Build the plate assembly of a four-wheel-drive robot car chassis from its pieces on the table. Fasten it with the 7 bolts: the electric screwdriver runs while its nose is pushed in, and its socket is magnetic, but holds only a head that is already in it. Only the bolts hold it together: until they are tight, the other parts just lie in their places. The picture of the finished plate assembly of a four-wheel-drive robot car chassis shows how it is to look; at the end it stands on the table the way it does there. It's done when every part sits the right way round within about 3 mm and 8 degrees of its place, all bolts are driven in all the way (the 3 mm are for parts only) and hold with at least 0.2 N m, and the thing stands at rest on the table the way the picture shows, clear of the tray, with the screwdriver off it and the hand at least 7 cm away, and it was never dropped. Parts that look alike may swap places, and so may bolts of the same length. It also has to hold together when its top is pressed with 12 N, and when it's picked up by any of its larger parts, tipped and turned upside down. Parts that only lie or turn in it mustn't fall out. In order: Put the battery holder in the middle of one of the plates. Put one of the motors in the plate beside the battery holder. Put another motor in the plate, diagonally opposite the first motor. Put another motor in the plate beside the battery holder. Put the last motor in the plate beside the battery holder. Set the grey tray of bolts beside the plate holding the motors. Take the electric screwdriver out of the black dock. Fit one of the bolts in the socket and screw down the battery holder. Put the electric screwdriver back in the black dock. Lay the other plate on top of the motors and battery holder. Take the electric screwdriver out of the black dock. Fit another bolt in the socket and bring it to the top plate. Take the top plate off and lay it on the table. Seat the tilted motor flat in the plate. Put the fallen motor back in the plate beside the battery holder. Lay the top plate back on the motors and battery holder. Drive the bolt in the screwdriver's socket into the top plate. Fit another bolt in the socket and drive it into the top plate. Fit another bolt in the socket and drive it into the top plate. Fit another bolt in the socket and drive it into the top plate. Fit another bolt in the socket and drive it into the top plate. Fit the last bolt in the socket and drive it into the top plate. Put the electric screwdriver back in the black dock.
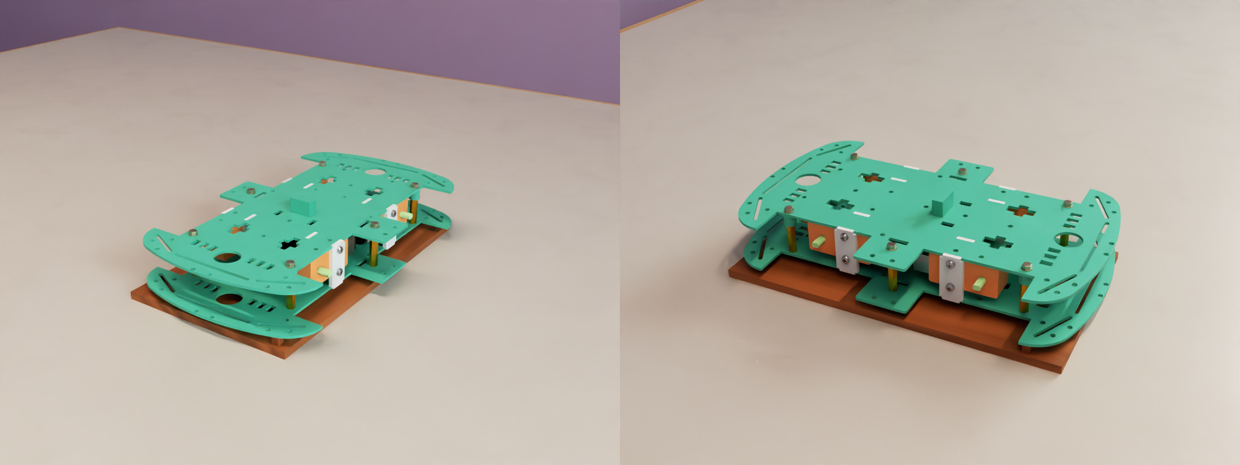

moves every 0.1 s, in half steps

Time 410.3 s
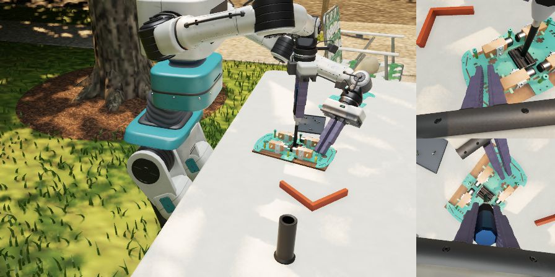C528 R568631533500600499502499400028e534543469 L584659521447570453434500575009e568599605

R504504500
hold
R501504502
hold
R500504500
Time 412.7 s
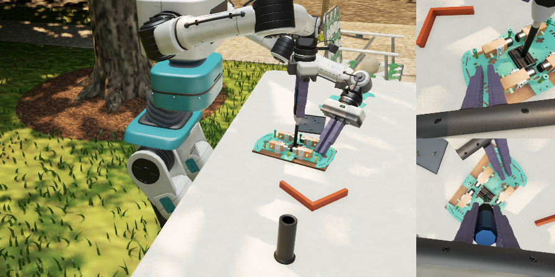C528 R568631533500600499502499400028e534543470 L584659521447570453434500575009e568599605

R496502498
R500502496
R503504498
R504504500
R502504503
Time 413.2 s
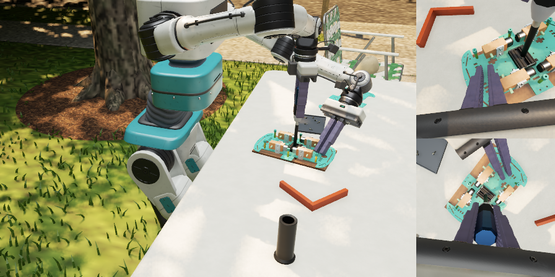C528 R568631533499600499502499400028e534543469 L584659521447570453434500575009e568599605

hold
R500504500
hold
hold
R502504499
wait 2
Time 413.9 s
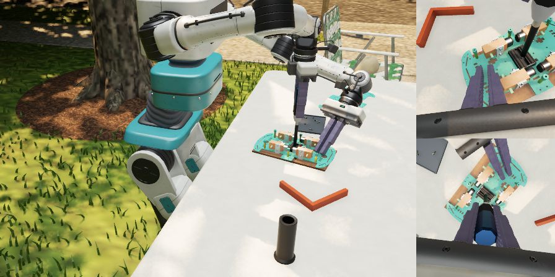C528 R568631533500600499502499400028e534543469 L584659521447570453434500575009e568599605

hold
R502500499
R502496499
hold
R503500501
R501500502
hold
R498500501
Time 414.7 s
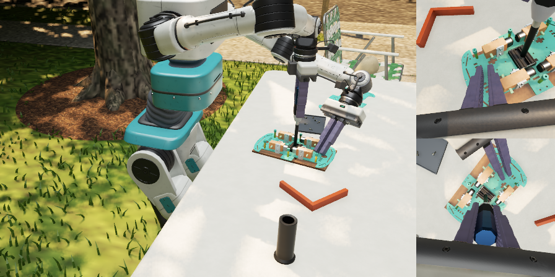C528 R568631533500600499502499400028e534543469 L584659521446570453434500575009e568599605

R499500498
hold
R502500499
hold
hold
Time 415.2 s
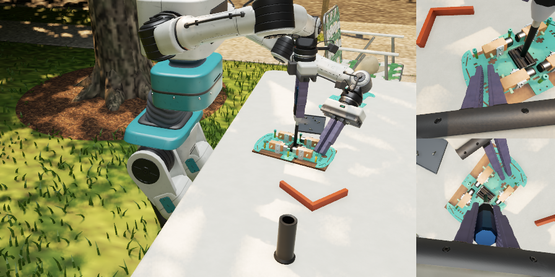C528 R568631533500600499502499400028e534543469 L584659521446570453434500575009e568599605

hold
R500502500
hold
R501502497
R503502498
R503502501
hold
